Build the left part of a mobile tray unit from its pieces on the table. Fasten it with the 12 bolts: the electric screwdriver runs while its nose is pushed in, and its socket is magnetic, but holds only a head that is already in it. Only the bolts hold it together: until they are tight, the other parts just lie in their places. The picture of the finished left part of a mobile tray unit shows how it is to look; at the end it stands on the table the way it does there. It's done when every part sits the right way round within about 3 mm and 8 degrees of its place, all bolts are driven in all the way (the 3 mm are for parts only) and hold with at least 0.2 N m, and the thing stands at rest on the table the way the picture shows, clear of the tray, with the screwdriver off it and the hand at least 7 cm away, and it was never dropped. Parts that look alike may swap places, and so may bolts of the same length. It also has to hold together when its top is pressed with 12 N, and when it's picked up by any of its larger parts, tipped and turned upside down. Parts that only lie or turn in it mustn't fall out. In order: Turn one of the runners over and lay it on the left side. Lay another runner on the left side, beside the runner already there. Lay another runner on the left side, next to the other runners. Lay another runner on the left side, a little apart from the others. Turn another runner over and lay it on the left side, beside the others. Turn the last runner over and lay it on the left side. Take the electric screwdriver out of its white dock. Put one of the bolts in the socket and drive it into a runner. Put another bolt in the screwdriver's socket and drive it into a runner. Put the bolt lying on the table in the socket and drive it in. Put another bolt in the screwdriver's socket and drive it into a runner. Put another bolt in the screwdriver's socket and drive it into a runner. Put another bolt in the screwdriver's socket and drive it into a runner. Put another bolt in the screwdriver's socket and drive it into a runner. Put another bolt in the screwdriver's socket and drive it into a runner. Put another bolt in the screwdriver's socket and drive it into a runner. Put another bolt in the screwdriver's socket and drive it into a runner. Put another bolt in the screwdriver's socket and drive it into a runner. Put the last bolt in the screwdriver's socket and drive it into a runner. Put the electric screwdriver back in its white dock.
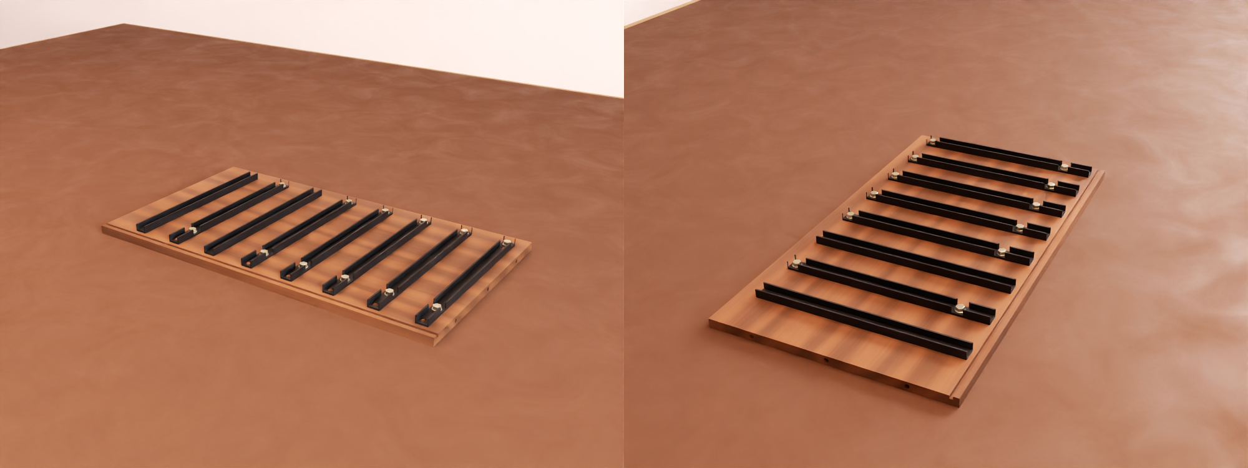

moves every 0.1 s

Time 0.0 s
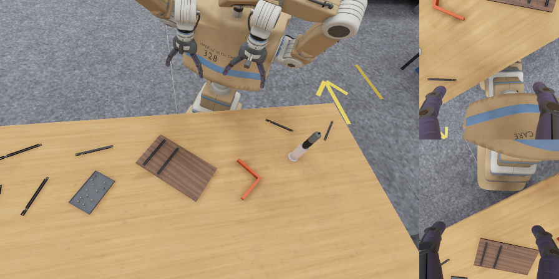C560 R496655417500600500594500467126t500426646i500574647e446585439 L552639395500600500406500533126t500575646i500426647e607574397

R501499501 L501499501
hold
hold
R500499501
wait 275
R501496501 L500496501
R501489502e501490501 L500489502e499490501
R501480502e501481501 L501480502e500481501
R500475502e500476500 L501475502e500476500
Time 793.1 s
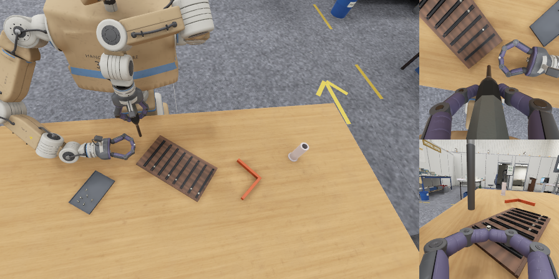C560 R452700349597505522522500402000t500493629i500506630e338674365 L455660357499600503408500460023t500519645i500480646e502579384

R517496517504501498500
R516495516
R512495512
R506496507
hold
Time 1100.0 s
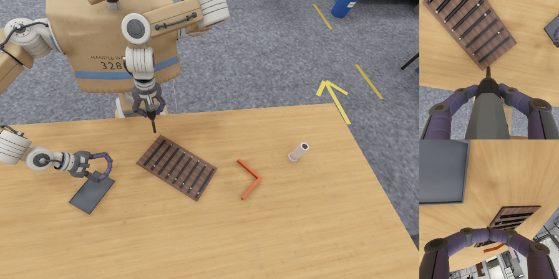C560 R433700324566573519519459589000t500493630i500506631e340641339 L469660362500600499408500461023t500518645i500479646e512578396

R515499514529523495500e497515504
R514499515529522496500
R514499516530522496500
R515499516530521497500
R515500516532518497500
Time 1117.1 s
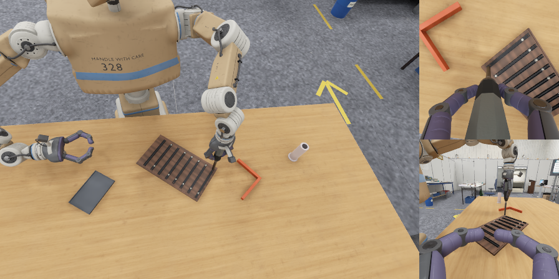C560 R421677335597503523523502403012t500485630i500514631e317656365 L533681333500600499408500461023t500518645i500479646e531598390

hold
hold
hold
hold
hold
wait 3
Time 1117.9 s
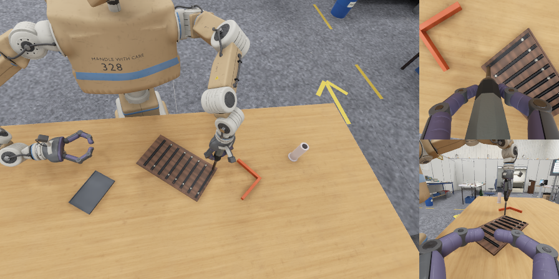C560 R421677335597503523523502403012t500485630i500514631e317656365 L533681333500600499408500461023t500518645i500479646e530598390

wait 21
L501498502
hold
L501498501
hold
hold
hold
L501499502
L501500502
hold
L500501502
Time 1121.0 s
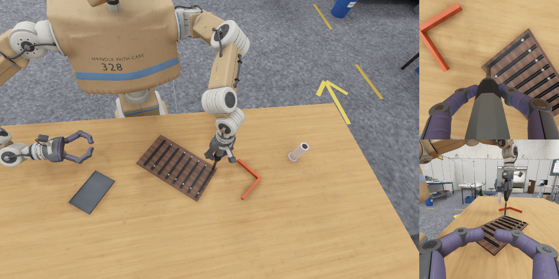C560 R421677335597503523523502403012t500485630i500514631e317656365 L533681333500600499408500461022t500518645i500479646e530599390

hold
hold
hold
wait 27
L501500502
L501499502
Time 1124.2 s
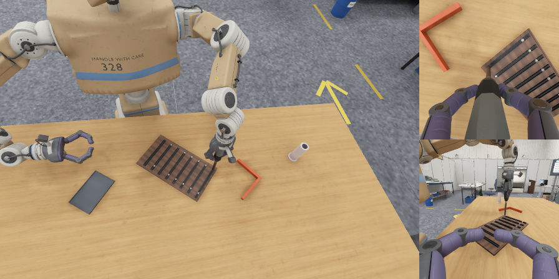C560 R421677335597503523523502403012t500485630i500514631e317656365 L533681333500600499408500461022t500518645i500479646e530599390

L501498503
hold
L501499502
hold
hold
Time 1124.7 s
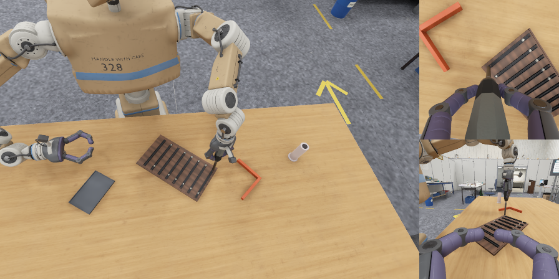C560 R421677335597503523523502403012t500485630i500514631e317656365 L533681333500600499408500461023t500518645i500479646e531599390

L500499502
L500500502
hold
hold
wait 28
L500501502
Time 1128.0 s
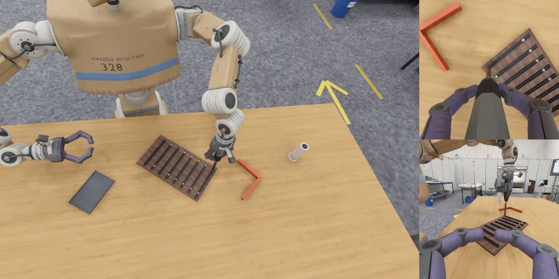C560 R421677335597503523523502403012t500485630i500514631e317656365 L533682333500600499408500461023t500518645i500479646e531599390

L500504502
L501506502
L501508502
L501509502
L501510502
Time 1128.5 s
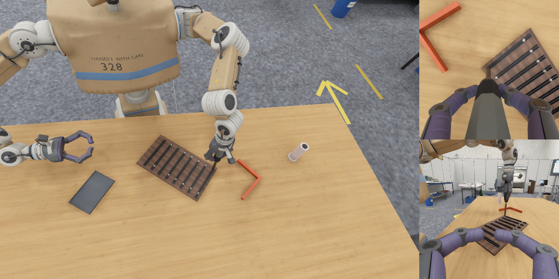C560 R421677335597503523523502403012t500485630i500514631e317656365 L533683333500600498408500461022t500518645i500479645e531600390

L501512502t500479491
L501513502t500478490i500534484
L501514502
L501515502
hold
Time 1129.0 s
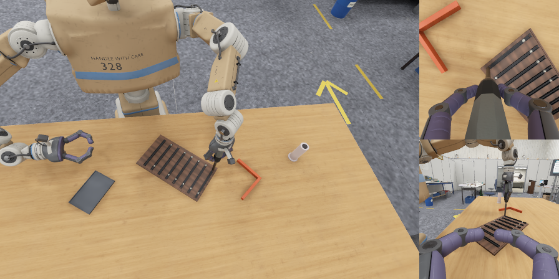C560 R421677335597503523523502403012t500485630i500514631e317656365 L533684333500600498408500461022t500518645i500479645e531601389

L501515503
hold
L502516503
hold
hold
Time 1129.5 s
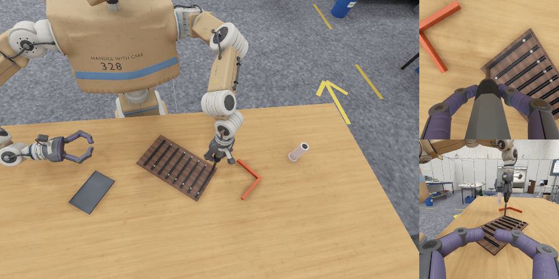C560 R421677335597503523523502403012t500485630i500514631e317656365 L533684333500600498408500461022t500518645i500479645e531601389

hold
hold
hold
hold
L501516503
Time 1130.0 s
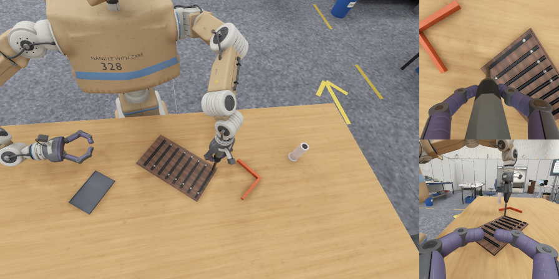C560 R421677335597503523523502403012t500485630i500514631e317656365 L533684333500600498408500461022t500518645i500479645e531601389

hold
hold
hold
hold
L501516503
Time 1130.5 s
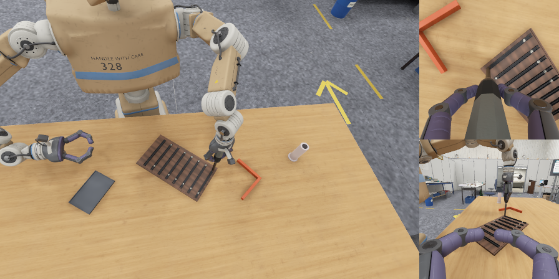C560 R421677335597503523523502403012t500485630i500514631e317656365 L533684333500600498408500461022t500518645i500479645e531601389

hold
hold
hold
hold
hold
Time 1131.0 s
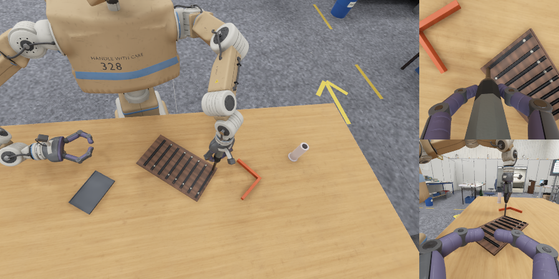C560 R421677335597503523523502403012t500485630i500514631e317656365 L533684333500600498408500461022t500518645i500479645e531601389

hold
Le499505497
hold
hold
hold
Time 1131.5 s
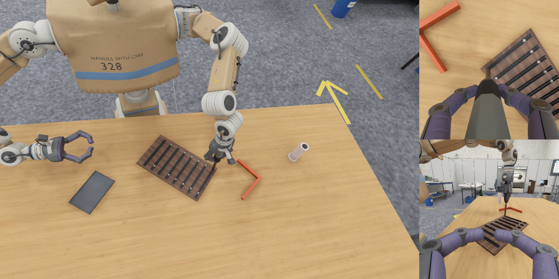C560 R421677335597503523523502403012t500485630i500514631e317656365 L533684333500600498408500461022t500518645i500479645e531601389

hold
hold
hold
hold
hold
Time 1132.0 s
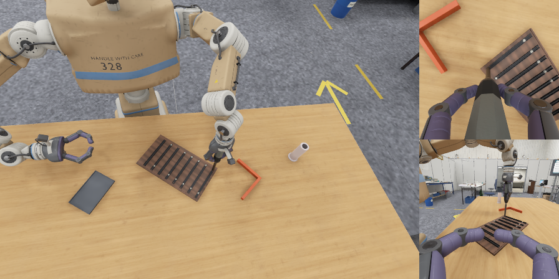C560 R421676335597503523523502403012t500485630i500514631e317656365 L533684333500600498408500461022t500518645i500479645e531601389

hold
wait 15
L501515503
L501511503
L501507503
L501502503
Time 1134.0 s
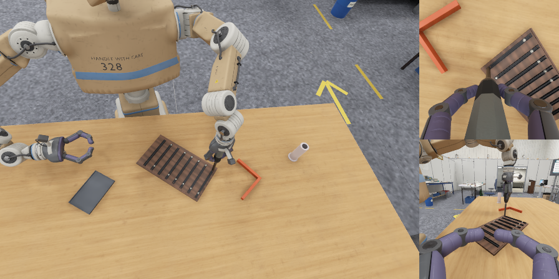C560 R421677335597503523523502403012t500485630i500514631e317656365 L533684333500600498408500461022t500518645i500479645e531600389

L501498503500500501500
L506498505498500505500e515505504
L511500507497500510500
L516502509496500513500
L516502509496500513500
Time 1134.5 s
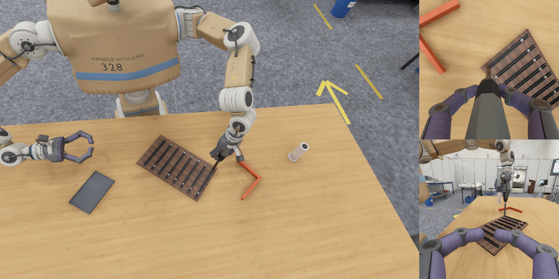C560 R421676335597503523523502403012t500485630i500514631e317656365 L538683335487599493409485461023t500519645i500479646e540601394

L515503508496500513500
L516504508496500513500
L517504508496500514500
L516504509496500513500
L514500508496500511500
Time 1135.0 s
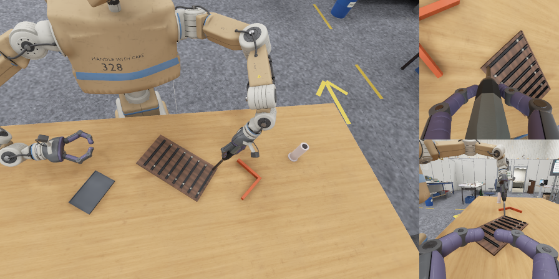C560 R421677335597503523523502403012t500485630i500514631e317656365 L545685338465593485415462463023t500519645i500479646e553606403

L511494507497500508500
L507484504499500505500
L503478503
L500477502
L499479501
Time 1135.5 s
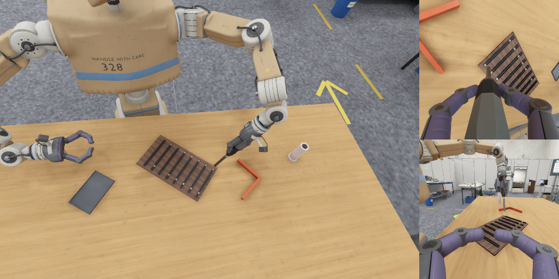C560 R421677335597503523523502403012t500485630i500514631e317656365 L547677339460590484417457464023t500519645i500479646e555604406

L499487501
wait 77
Lt500478490
hold
hold
hold
hold
hold
hold
hold
hold
hold
hold
hold
hold
hold
hold
L498496504500500499500
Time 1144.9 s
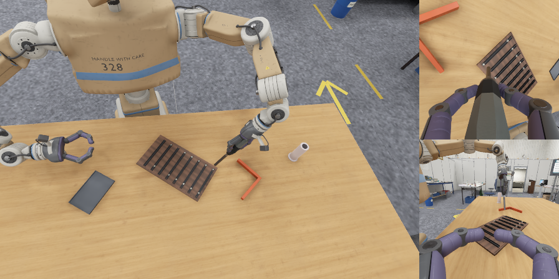C560 R421677335597503523523502403012t500485630i500514631e317656365 L547675339460590484417457464023t500519645i500479646e554602405

L492491510501500497500
L486484518501500494500
L480476527502500491500
L475471533503500490500
L471471536504500489500
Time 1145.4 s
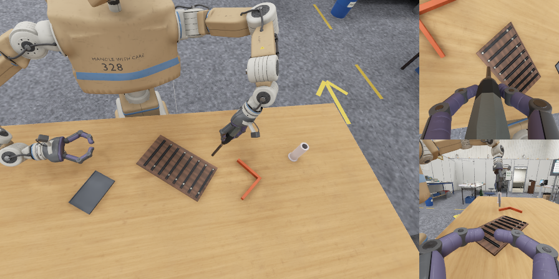C560 R421677335597503523523502403012t500485630i500514631e317656365 L539667348471595486413468463023t500519645i500479646e557594415

L470473537505500488500
L468475538505501488500e487472510
L466476539505501488500e481468510
L467479540505500489500e478469509
L470482538505500490500
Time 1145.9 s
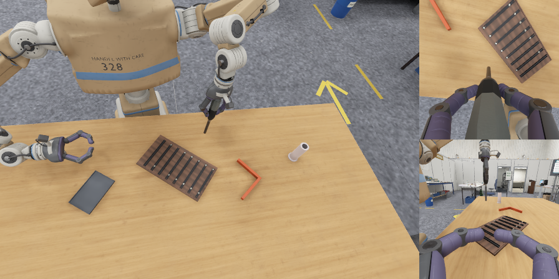C560 R421677335597503523523502403012t500485630i500514631e317656365 L522655367492600494408490461023t500519645i500480646e551579422

L477486531504500492500e481478506
L485490522503500495500e483482506
L493495512502500498500
hold
hold
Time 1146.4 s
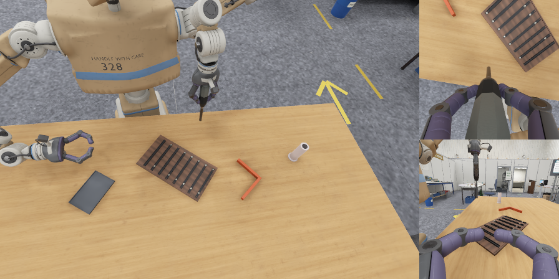C560 R421677335597503523523502403012t500485630i500514631e317656365 L515651376501600498408500461023t500519645i500480646e545572424

hold
hold
hold
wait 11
B501505499
B502515498
